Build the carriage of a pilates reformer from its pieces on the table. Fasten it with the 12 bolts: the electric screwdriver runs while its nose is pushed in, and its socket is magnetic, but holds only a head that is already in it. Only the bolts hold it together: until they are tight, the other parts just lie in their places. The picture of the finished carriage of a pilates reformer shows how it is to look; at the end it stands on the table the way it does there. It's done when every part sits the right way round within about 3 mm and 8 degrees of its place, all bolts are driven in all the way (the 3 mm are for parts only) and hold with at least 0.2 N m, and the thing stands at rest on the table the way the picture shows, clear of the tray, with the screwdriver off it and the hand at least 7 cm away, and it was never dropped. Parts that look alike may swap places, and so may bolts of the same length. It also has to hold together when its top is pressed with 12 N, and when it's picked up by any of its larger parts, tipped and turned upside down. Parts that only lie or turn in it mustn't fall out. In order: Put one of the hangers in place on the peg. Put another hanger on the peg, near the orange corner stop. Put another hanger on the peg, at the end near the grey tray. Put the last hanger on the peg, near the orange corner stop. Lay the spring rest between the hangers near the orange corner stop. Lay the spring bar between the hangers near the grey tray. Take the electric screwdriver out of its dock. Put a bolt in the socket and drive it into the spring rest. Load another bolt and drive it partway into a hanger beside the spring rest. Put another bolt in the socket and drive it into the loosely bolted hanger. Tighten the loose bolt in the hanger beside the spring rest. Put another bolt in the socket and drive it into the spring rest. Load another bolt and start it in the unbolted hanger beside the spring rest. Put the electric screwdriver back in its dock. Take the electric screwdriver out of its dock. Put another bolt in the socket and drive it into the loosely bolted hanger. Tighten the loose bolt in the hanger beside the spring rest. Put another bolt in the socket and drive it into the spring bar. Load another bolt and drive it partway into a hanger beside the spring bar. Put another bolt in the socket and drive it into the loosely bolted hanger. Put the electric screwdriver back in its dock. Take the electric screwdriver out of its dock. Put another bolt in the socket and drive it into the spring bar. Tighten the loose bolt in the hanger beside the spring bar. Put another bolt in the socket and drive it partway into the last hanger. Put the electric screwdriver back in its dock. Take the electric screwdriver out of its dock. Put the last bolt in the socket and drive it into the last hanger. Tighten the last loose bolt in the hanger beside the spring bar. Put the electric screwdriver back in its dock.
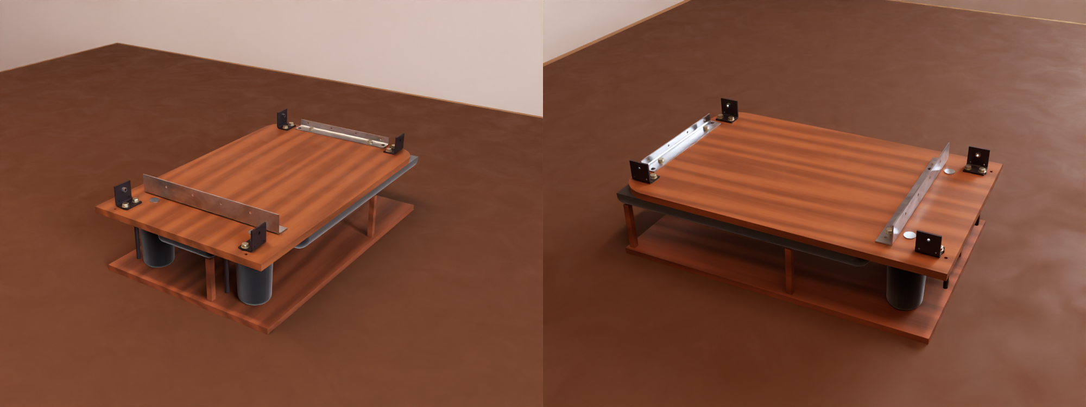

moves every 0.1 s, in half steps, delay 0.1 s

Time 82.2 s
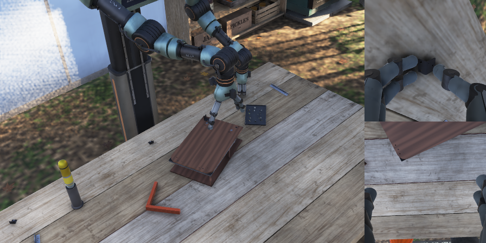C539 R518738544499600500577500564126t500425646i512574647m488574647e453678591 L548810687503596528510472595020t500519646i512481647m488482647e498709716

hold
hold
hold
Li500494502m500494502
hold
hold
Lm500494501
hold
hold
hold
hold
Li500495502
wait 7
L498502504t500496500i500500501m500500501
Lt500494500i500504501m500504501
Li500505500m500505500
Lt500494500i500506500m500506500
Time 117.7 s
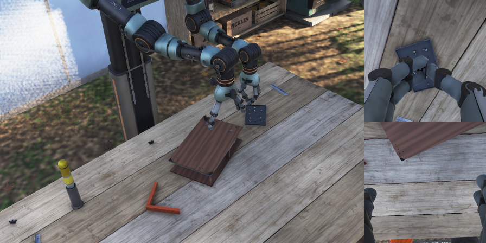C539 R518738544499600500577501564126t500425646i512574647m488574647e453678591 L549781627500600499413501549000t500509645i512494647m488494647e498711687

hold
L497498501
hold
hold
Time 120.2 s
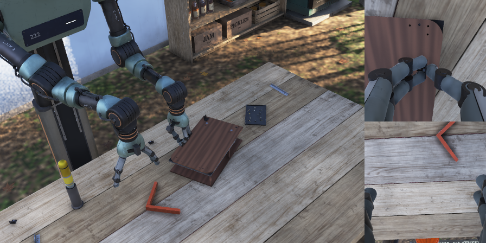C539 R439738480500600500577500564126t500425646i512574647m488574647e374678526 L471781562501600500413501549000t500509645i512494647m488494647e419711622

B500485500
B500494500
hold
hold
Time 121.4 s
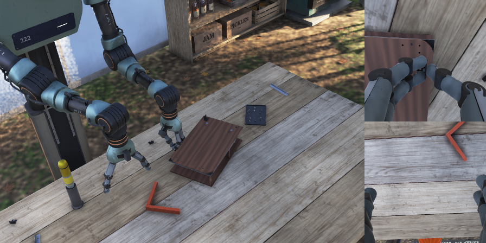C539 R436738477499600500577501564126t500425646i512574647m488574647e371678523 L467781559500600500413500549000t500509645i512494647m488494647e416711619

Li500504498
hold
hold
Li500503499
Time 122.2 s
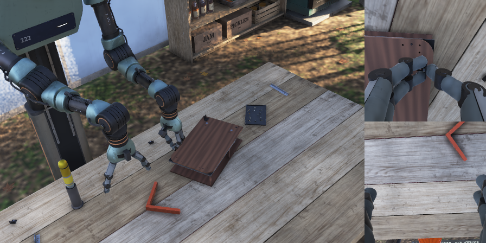C539 R436738477499600500577501564126t500425646i512574647m488574647e371678523 L467781559500600500413500549000t500509645i512494647m488494647e416711619

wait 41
Lt500497499
hold
hold
hold
hold
hold
hold
hold
hold
hold
hold
hold
hold
hold
hold
hold
hold
hold
hold
hold
hold
hold
hold
hold
hold
Lt500496499
hold
hold
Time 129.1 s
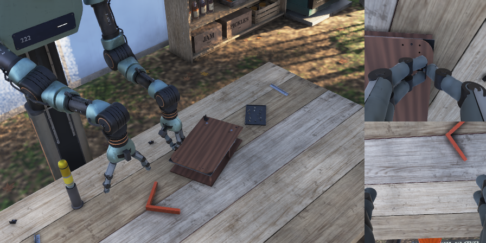C539 R436738477499600500577501564126t500425646i512574647m488574647e371678523 L467781559500600500413500549000t500509646i512494647m488494647e416711619

hold
L497506497
L495524487500496500500
L493536484
L494538489
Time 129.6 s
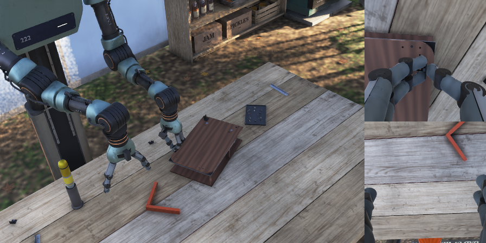C539 R436738477499600500577501564126t500425646i512574647m488574647e371678523 L467785557500600500412500548000t500509646i512494647m488494647e416711616

L495530496498498499500
L496520500
L497508501
L497500501t500496498
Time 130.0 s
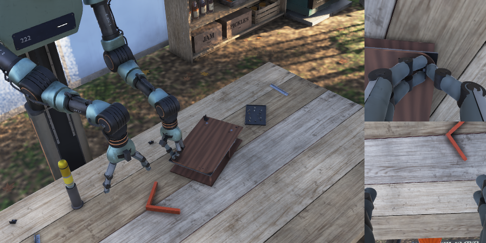C539 R436738477499600500577501564126t500425646i512574647m488574647e371678523 L466791556500600499412500547000t500509646i512494647m488494647e416711615

hold
hold
hold
hold
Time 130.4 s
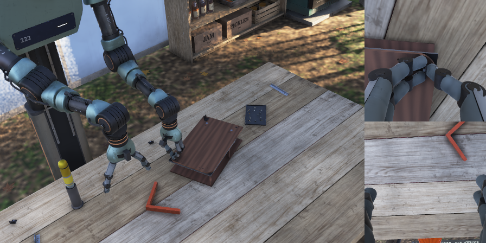C539 R436738477499600500577501564126t500425646i512574647m488574647e371678523 L466791556500600499412501547000t500509645i512494647m488494647e416711615

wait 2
Lt500498499i500502499m500502500
Lt500499500i500501500m500501500
Lt500501500i500499500m500499500
Lt500502500i500497500m500497500
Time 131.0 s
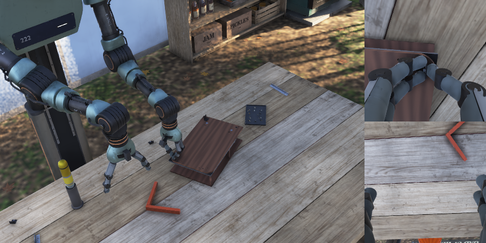C539 R436738477499600500577501564126t500425646i512574647m488574647e371678523 L466791556500600499412501547000t500510646i512493647m488493647e416711615

Lt500504500i500496500m500496500
Lt500505500i500493500m500493500
Lt500505500i500492500m500493500
Lt500504500
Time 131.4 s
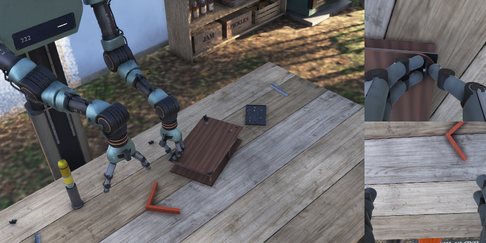C539 R436738477499600500577501564126t500425646i512574647m488574647e371678523 L466791556500600499412501547011t500515646i512487647m488487647e416711615

Li500497500
hold
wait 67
L499490502
L499472502
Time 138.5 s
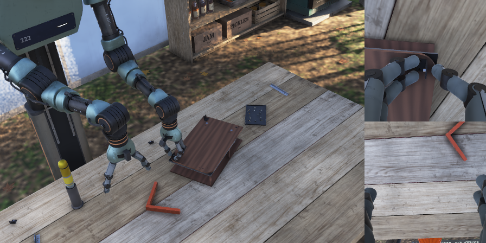C539 R436738477499600500577501564126t500425646i512574647m488574647e371678523 L466791556500600499412501547016t500517646i512484647m488484647e416711615

L492454508500504500500
L481440520500508500500
L467446543500516500500t500507500i500493500m500492500
L449468570500524500500t500516500i500484500m500484500
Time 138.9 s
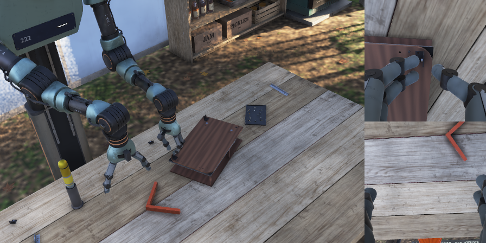C539 R436738476499600500577501564126t500425646i512574647m488574647e371678523 L464781559500600499414501551016t500518646i512484647m488484647e411712622

L441488586502530501500t500515500i500484500m500484500
L440496588502532501500m500490499
L437500589500534500500
L437502584500532500500
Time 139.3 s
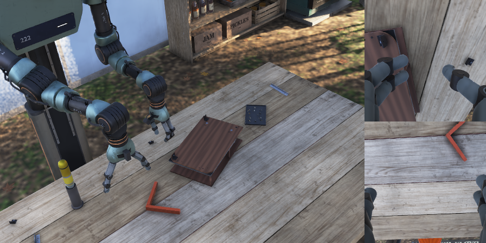C539 R436738477499600500577501564126t500425646i512574647m488574647e371678523 L452778577500600499428501569048t500533646i512468647m488468647e400712642

L440506581502530501500m500499500
L443510580502530501500
L454512565500526500500
L468512547500518500500
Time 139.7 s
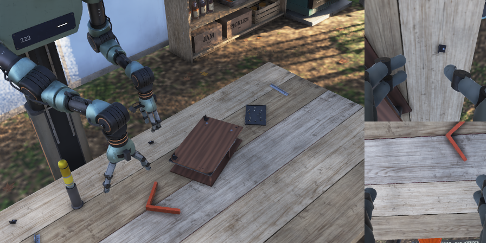C539 R436738477499600500577501564126t500425646i512574647m488574647e371678523 L439780595500600500445500584049t500534646i512467647m488467647e391706658

L480508528500510500500
hold
L497500501
hold
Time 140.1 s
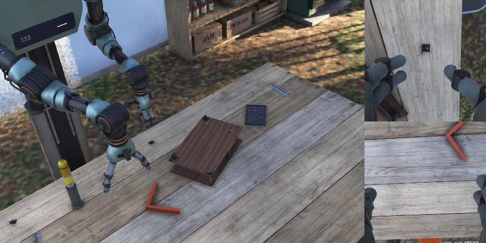C539 R436738477499600500577501564126t500425646i512574647m488574647e371678523 L436781600500600499451501587049t500534646i512467647m488467647e389704662

hold
hold
hold
hold
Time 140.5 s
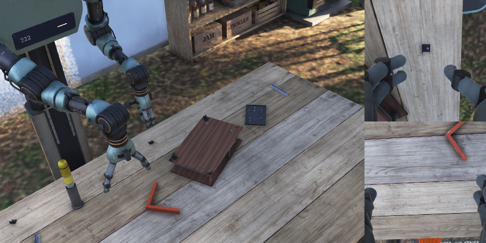C539 R436738477499600500577501564126t500425646i512574647m488574647e371678523 L436782600500600499451501587049t500534646i512467647m488467647e389704662

hold
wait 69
Lt500498500i500502500m500502500
L497510503t500489500i500511500m500510500
L494528508500498500500t500487500i500513500m500512500
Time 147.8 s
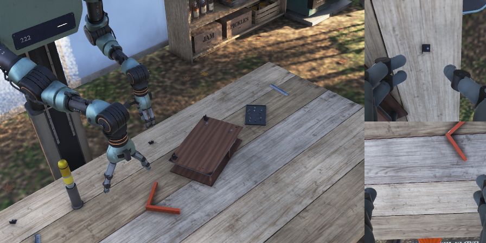C539 R436738477499600500577501564126t500425646i512574647m488574647e371678523 L436783600500600499451500587043t500530646i512470647m488470647e389704661

L495540513t500489500i500512500m500512500
L494544515500498500500t500496499i500504499m500503500
L494546515500498500500t500495498i500504498m500503499
L492548514500496500500t500496499i500503499m500503499
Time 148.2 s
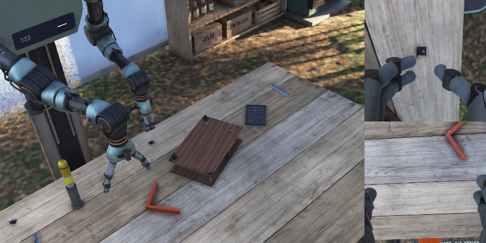C539 R436738477499600500577501564126t500425646i512574647m488574647e371678523 L435793603500600500450500586022t500520645i512481646m488480646e389705661

L492548514
L493546512500498500500
L494542510498498499500t500502501i500500501m500500501
L497538507
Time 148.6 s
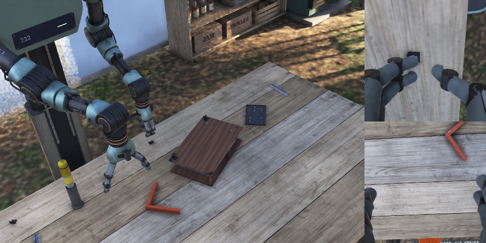C539 R436738477499600500577501564126t500425646i512574647m488574647e371678523 L434802605499600500448500585017t500517645i512483646m488482646e390705659

L499530502
L502522496
L503512493
L505506487
